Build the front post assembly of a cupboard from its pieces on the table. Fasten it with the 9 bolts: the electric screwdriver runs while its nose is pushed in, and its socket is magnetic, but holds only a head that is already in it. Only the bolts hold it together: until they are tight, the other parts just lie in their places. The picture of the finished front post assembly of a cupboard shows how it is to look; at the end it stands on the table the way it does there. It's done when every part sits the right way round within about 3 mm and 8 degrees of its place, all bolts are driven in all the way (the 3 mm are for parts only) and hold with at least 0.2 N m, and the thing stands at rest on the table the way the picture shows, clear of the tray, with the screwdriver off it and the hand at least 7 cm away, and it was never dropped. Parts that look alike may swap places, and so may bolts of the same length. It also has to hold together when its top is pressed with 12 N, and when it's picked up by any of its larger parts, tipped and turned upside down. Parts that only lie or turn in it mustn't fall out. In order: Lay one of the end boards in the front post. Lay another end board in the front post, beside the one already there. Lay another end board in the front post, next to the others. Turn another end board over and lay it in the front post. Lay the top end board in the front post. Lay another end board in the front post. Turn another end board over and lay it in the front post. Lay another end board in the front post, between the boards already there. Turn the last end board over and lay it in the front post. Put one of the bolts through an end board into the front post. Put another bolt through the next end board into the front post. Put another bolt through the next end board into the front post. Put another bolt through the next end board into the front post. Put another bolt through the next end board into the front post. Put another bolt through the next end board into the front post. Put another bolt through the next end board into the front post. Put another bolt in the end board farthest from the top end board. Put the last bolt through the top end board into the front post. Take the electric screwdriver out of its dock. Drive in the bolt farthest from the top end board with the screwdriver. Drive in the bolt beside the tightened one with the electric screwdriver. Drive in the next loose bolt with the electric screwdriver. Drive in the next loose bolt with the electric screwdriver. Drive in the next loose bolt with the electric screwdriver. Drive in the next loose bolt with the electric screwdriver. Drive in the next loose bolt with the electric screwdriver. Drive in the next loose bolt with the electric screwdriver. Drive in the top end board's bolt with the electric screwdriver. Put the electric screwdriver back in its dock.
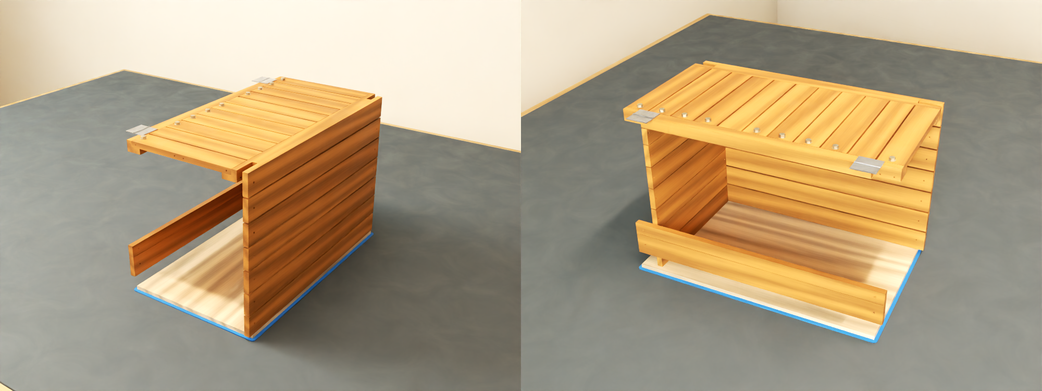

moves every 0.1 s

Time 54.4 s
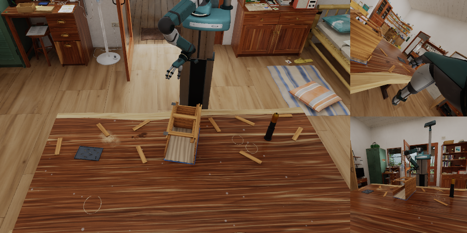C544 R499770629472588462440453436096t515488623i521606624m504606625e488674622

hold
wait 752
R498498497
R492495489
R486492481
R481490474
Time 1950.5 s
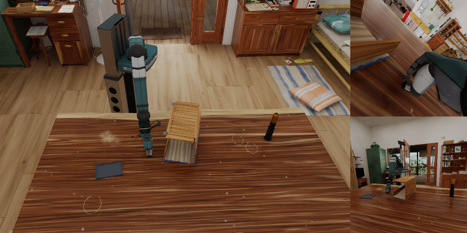C544 R466817498505599487511487401000t518536607i518558608m506543574e448695581

R502509501500499500500
R501508501
R501507501
R501505500
hold
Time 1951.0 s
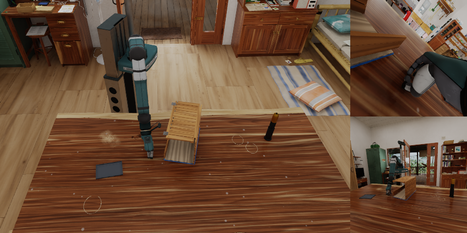C544 R466821498505599488512487402000t518536607i518558608m506543574e449698580

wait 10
Rt500499500
hold
R499500499
R498500499
R499500499500500500500
hold
hold
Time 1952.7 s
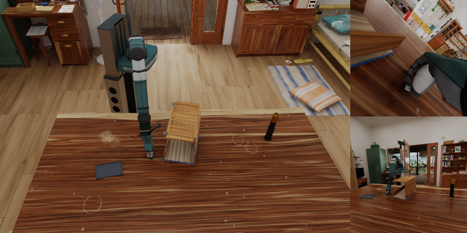C544 R466821498505599488512487402000t518536606i518558608m506543574e449699580

hold
hold
Rt500501500
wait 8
Rt500503500i501495500
R499500500
Rt500504500i501494499
Rt500503500
Rt500503500
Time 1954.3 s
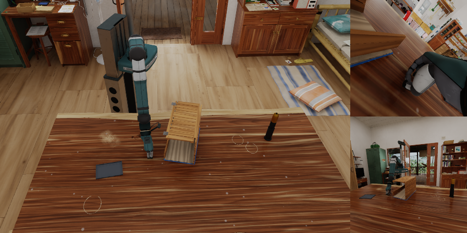C544 R466821498505599488512487402000t518540607i519553608m506543574e449699580

Rt500500499m500500499
Rt500500498m501500497
Rt500501498i500497498
Rm500500497
Rm500500497
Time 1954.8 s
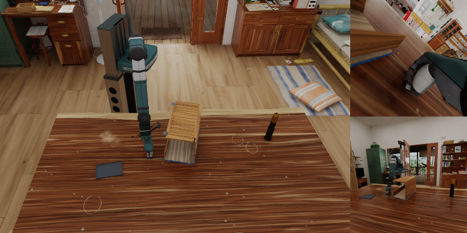C544 R466821498505599488512487402000t517539606i519552608m507543571e449699580

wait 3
Rm500501499
hold
hold
R500499500t500502500i500498499
R500498500m500500501
R500497500
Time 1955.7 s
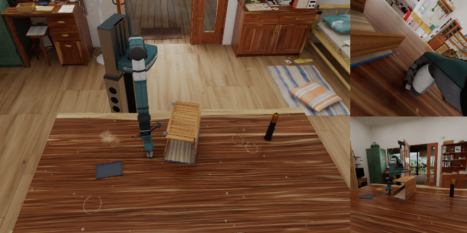C544 R466820498505599488512487402000t517539606i519552608m507544568e449698580

R500496500i500499499m500499502
R500495500t500501499
R500494500m500500502
R500495500
hold
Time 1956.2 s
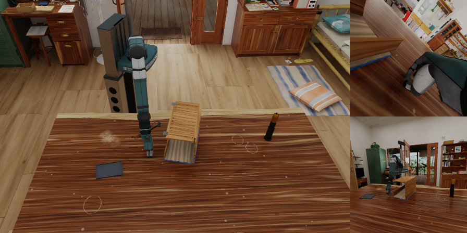C544 R466818498505599487512487402000t517539606i519553608m507544571e449696580

hold
hold
hold
Rm500500501
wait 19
Rt501501500
hold
Ri500499500
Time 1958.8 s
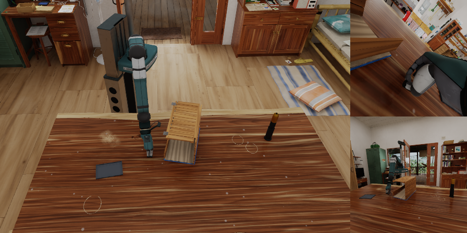C544 R466818498505599488512487402000t518539606i519552608m507544572e449696580

hold
hold
hold
R500498500
R500492500
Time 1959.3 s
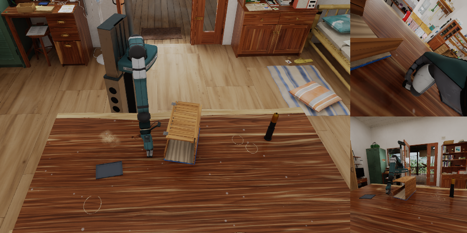C544 R466818498505599488512487402000t518539606i519553608m507544572e449696581

R500484500e500484500
R500477500e500476499
R500472500e500471498
R500471500e500469497
R500470500e500468497
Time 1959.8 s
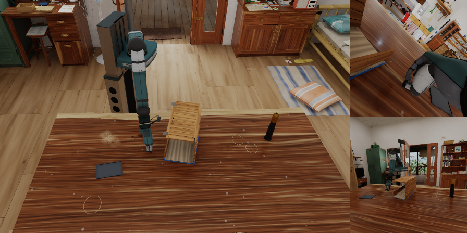C544 R466805498505599487512487402000t518539606i519553608m507544572e448684581

R500471500e501469496
R500475500e501472495
R500482500e501478494
R500490500e501486494
hold
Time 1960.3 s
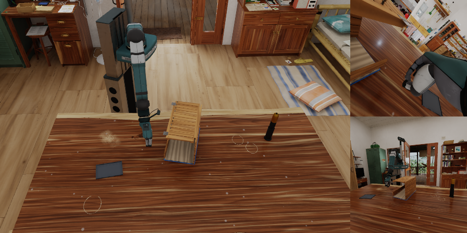C544 R466793498505599488512487402000t518539606i519553608m507544572e448672581

hold
hold
hold
hold
Rt499501499
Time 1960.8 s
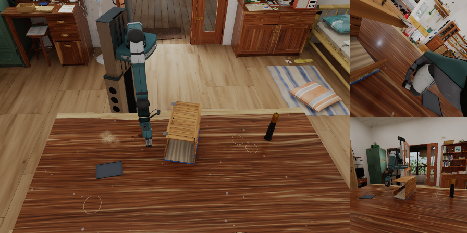C544 R466794498505599488512487402000t518539606i519553608m507544572e449672581

hold
hold
R500499499
R501496496
R503491491
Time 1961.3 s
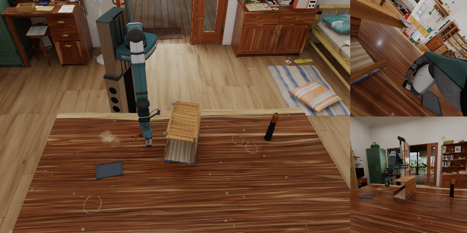C544 R466793497505599488512487402000t517540606i519553608m507544572e449672581

R505486486
R506483484500499500500
R507482483
R508481483
R507481483t501500500
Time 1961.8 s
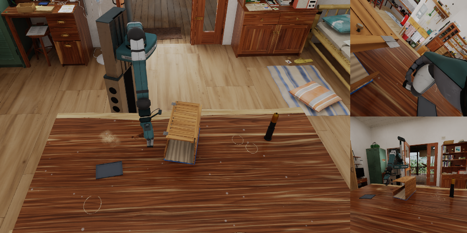C544 R469784489505599488512487402000t517540606i519553608m507544572e449671582

R507482482499499500500
R507482482
R508482483
R509481483500499500500t500501500
R509480483
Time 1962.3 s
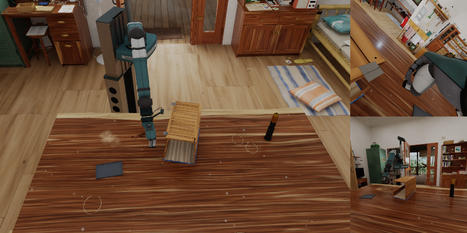C544 R473775479505599487514487402000t518539606i519552608m507544572e450672581

R508481483
R507482483
R507483483
R507483483
R507485485500499500500
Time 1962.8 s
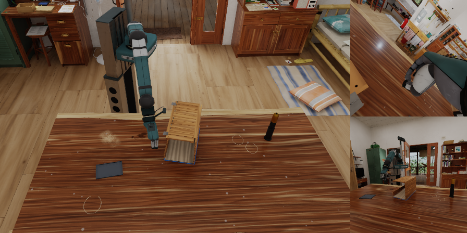C544 R477765470505599488514487402000t518539606i519552608m507544572e451675580

R506485486
R506487488
R506489490
R504494494
R501498498499500500500
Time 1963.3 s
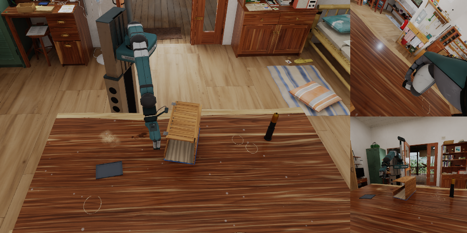C544 R479759464505599488515487402000t518539606i519552608m507544572e452680579

R500499500
hold
hold
hold
hold
R501500501 B500500504
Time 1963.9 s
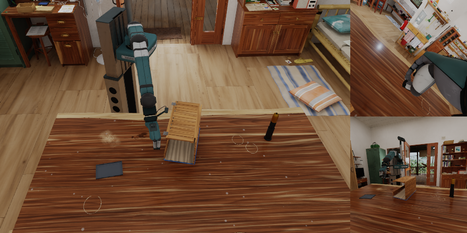C544 R480759464506599487515486402000t518539606i519552608m507544572e452680579

R510500504500499500500 B500500517
R526500509500496500500 B500500535
R540500515500494500500 B500500551
R544500519500493500500 B500500560
R535500518500494500500 B500500564
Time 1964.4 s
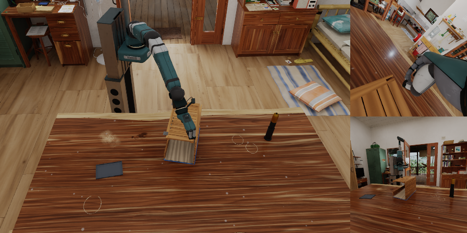C544 R527759484509599489539486409000t518539606i519552608m507544572e470678587

R521499513 B499500562
R507499504 B499500554
R491499493500502500500 B500500540
R476500482500504500500 B500500522
R466500473500506500500 B496500506
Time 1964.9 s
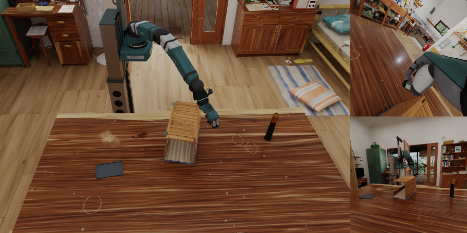C544 R550759499510599490550486415000t518540606i519552608m507544572e483678596

R463500471500507500500 B485500500
R470500479501505500500 B470500501
R484499491 B457500506
R497498500 B447499507
B442499507
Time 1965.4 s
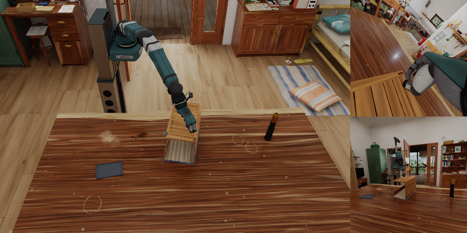C544 R519759493509599490545487412000t518540606i519552608m507544572e460680593

B442499505
R498500498499500500500 B447499503
R498500498 B457499503
R499500498 B469499502
B484499502
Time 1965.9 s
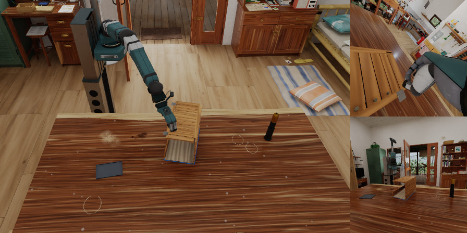C544 R496759493509599489546486412000t518540606i519552608m507544572e435680594

R499501498
R499501498500501500500
R497501497
R495499497
hold
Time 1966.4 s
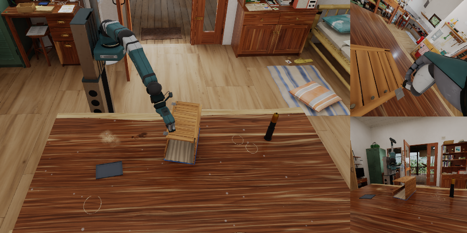C544 R495759492509599489545486412000t518540606i519552608m507544572e434680594

hold
R501500501
R501500501
hold
R501500501
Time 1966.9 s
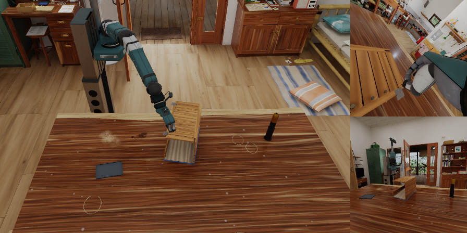C544 R495759492509599489545486412000t518540606i519552608m507544572e434680594

R500500500 B500500500
hold
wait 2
R500500500499499501500
R500500500497497502500
R500501500495494504500
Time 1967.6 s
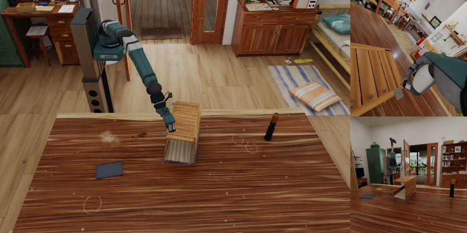C544 R495759492508599487548485414000t518540606i519552608m507544572e434680594

R500501501493492505500
R500501501491490506500
R500502500490489507500
R500502500489489508500
R499501500488489508500
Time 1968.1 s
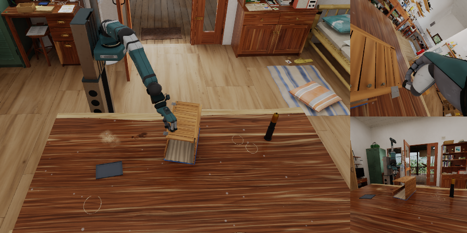C544 R495760492498595470566478428000t518540606i519552608m507544572e434678595

R498501501488489509500
R498502500488489509500
R499503500488489509500
R499503501488490509500
R499502501488490510500
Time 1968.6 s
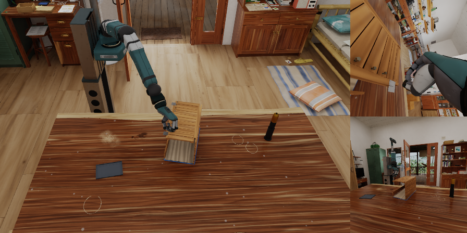C544 R494761491491585449582478448000t518540606i519552608m507544572e434675596

R499502500488490510500
R500503500488490510500
R500504500487491510500
R499503500487491509500
R499503500487492510500i500499499
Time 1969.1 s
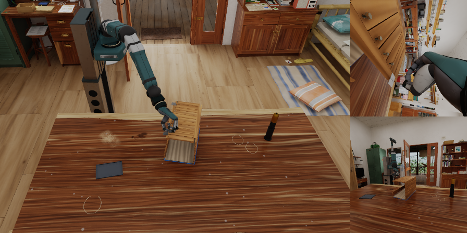C544 R493761490487569429593485468000t518540606i519552608m507544572e435676596

R499503500488493509500
R499503500490494508500
R499503500492495507500
R500503500493496506500
R500505500495497504500
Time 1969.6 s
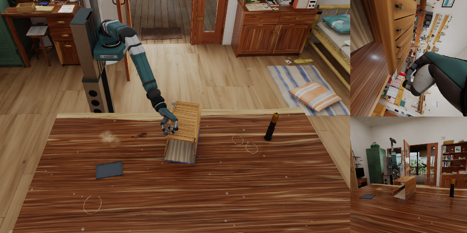C544 R493763490486554417598494479000t518540606i519552608m507544572e436677596

R500508500
R500510500
R500511500499500500500
R500508500
R500503500500500500500
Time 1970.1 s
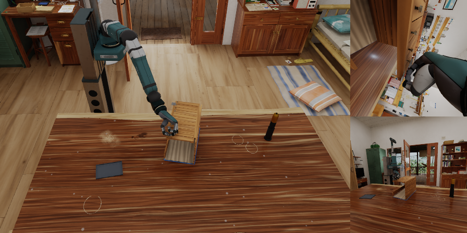C544 R493767490486553416598494480000t518540606i519552608m507544572e436681595

hold
hold
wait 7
Ri500499500
hold
hold
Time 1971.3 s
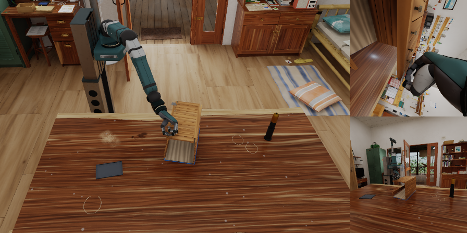C544 R493767490486553416598494480000t518540606i519552608m507544572e436681595

hold
hold
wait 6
R500498500
R500492500
R501487500
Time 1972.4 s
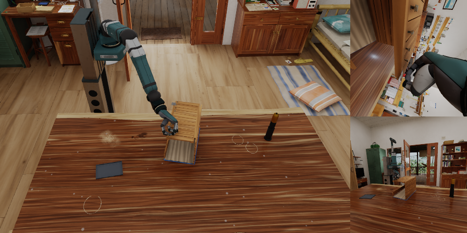C544 R493765490486553416598494480000t518540606i519552608m507544572e436680596

R501490500
hold
hold
hold
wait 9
R498499501501501499500
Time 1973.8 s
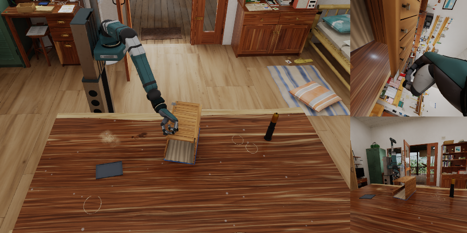C544 R493763490486553416598494480000t518540606i519552608m507544572e436678596

R496499503503502498500
R493499505506503496500
R490499506508505495500
R487499507510506494500
R484499508511508492500
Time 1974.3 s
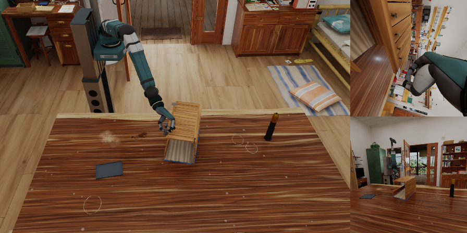C544 R488763493485565426595488470000t518540606i519552608m507544572e434673597

R482499509512509492500
R482498508513510492500
R483498509513510492500
R484498509512510492500
R483499509512511492500
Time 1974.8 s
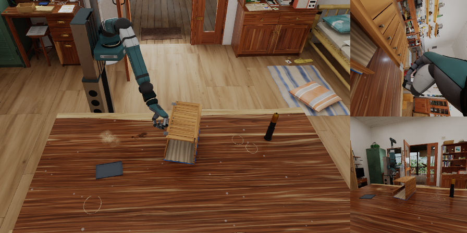C544 R479763499485582445585483451000t518540606i519552608m507544572e430665598

R482501509512511492500
R483504509512511492500t500501499
R484507510511511492500
R484512510511512492500
R484516510511512493500
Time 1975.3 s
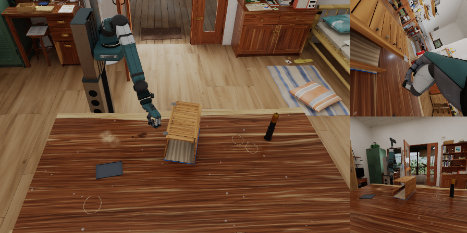C544 R471768506489593466569483430000t518540606i519552608m507544572e426661598

R485524510511512493500
R487533509510512493500
R487541508509511494500
R487546507508509496500
R488548506506508496500
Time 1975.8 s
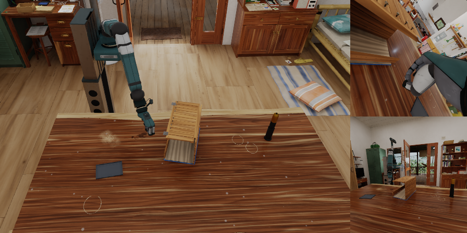C544 R464788511495599484553489416000t518540606i519552608m507544572e426670594

R490548505506508496500
R492545505506508496500
R492541505505507496500
R493536505504506497500
R494529504503505498500
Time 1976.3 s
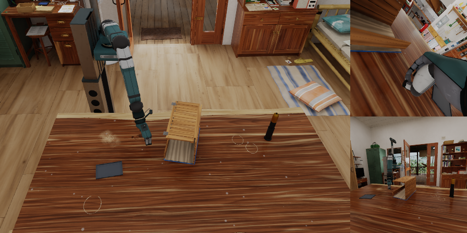C544 R460811514500600494540494409000t518540606i519552608m507544572e426686589

R496521502502503498500
R497514501501502499500
R499509501
R499507501
R500507500
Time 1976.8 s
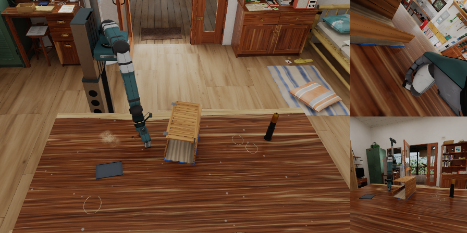C544 R459817515502600495538495408000t518540606i519552608m507544572e425693588

R500507500
R500506500
R500507500
R500506500
hold
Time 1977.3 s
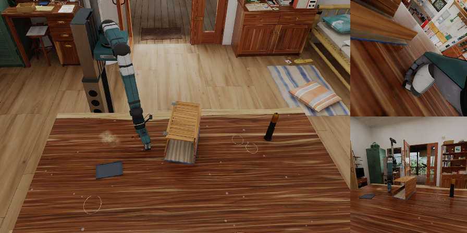C544 R459821515502600495538495408000t518540606i519552608m507544572e425696588

R500500500
hold
hold
hold
hold
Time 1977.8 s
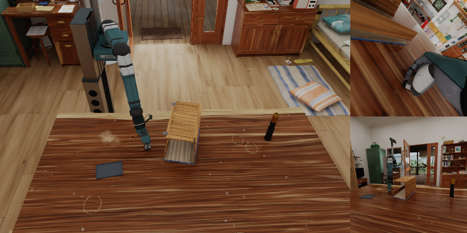C544 R459821515502600495538495408000t518540606i519552608m507544572e425696588

hold
Rt500501500i500499500
Rt500498500i500502500
Rt500495500i499504500
Ri499506500
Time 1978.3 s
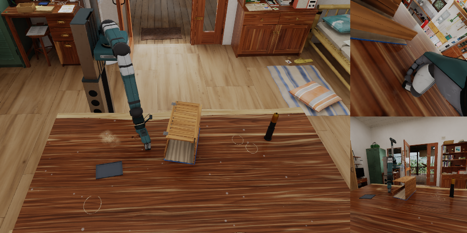C544 R459821515502600495538495408000t518537606i519555608m507544572e425696588

Rt500498500m500500501
Rm500500502
hold
hold
Rm499500501
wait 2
R500498500
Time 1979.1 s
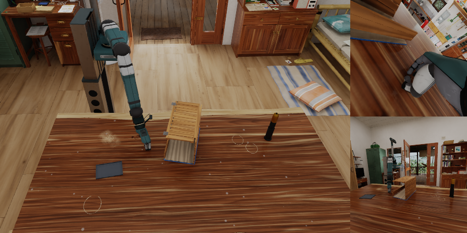C544 R459821515502600495538495408000t518536606i518558608m506544574e425696588

R500496500
R500493500
R499490500
R499490501
R500494500
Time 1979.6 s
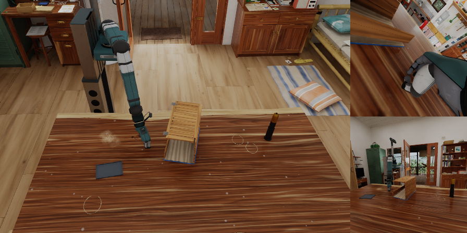C544 R459816515502600495538495408000t518536606i518558608m506544574e425692588

hold
hold
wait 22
R499499500499501499500
R495496499498503497500
R492493497497504496500
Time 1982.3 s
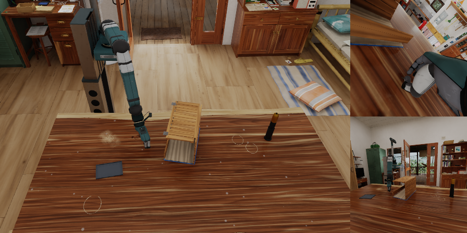C544 R458816515503600494536493407000t518536606i518558608m506544574e425691588

R492492497496504496500
R493493498496503497500
R496496500
R498499500
hold
R500500500
